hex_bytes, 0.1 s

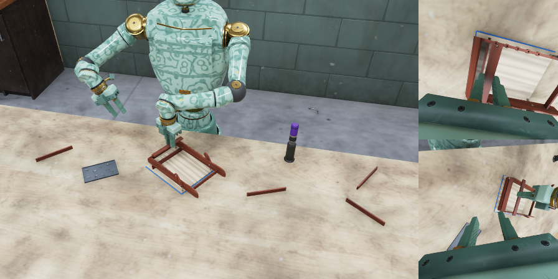R -399 1000 1368, 49 87 -11, 85 -50 -19, 41. L -176 1111 1288, 1 100 0, 72 -1 -69, 18. Base. Camera 1214, 0 65 76, 100 0 0

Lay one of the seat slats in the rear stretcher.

8047FF800800800800A13800800800800800800E1D800800800
